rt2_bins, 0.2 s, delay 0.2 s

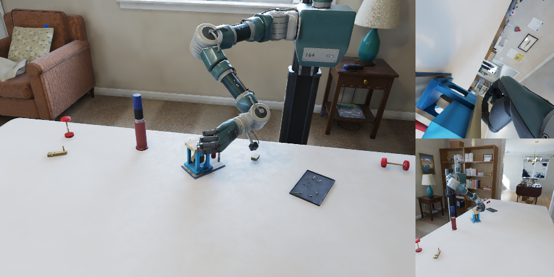R 576 -396 115, 1 -97 -23, 100 1 -3, 0, tips 17 40 106, 19 53 107, 7 44 71, -10 40 63, -21 40 57. Base. Camera 1442 -235 662, -85 -12 -51, -15 99 1

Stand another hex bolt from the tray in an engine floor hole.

0 127 128 128 128 128 128 255 128 128 128 128 128 128 128 128 128 128 128 128 128 128 128 128 128 128
